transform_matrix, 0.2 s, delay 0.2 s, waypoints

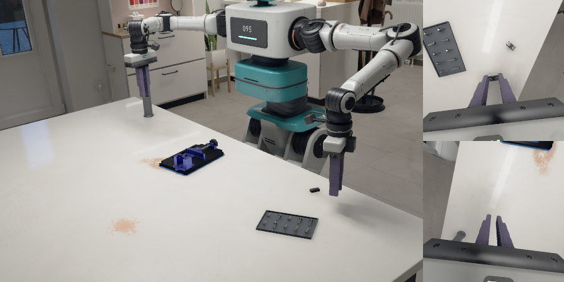R 420 -330 178, 0 0 -100, 98 20 0, 15. L 318 559 58, 1 0 -100, -90 -43 -1, 27. Base. Camera 1251 1300 703, -53 -76 -38, -80 59 -6
right matrix: -0.205 0.979 0.001 0.420 0.979 0.205 0.001 -0.330 0.000 0.001 -1.000 0.178; gripper: 0.015
left matrix: 0.426 -0.905 0.008 0.318 -0.905 -0.426 0.001 0.559 0.002 -0.008 -1.000 0.058; gripper: 0.027
base: 0.000 0.000 0.000

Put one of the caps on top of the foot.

right matrix: -0.203 0.979 -0.008 0.420 0.979 0.203 0.005 -0.330 0.006 -0.007 -1.000 0.178; gripper: 0.016
left matrix: 0.426 -0.905 0.004 0.351 -0.905 -0.426 -0.001 0.472 0.002 -0.003 -1.000 0.069; gripper: 0.000
